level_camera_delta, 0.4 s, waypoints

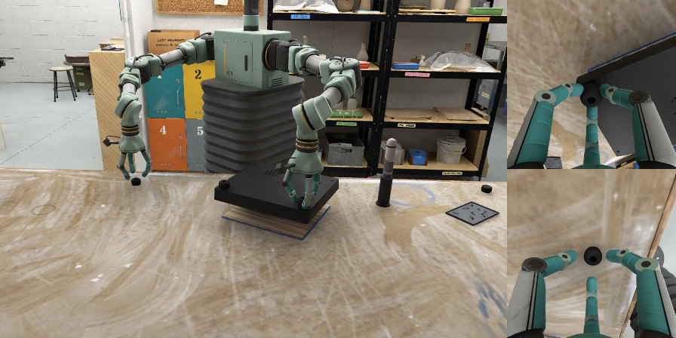R -426 595 1414, 0 100 0, 54 0 84, 50, tips 0 -33 147, 29 17 146, -28 17 147. L 145 517 1048, 0 100 0, -93 0 38, 28, tips 0 22 147, 20 -10 146, -19 -10 146. Base. Camera 641, 0 38 93, 100 -1 0

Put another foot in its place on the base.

R500500500500500500501t500500500i500500500m500500500 L499506500500500499485t500484493i484513491m515511492 B500500500
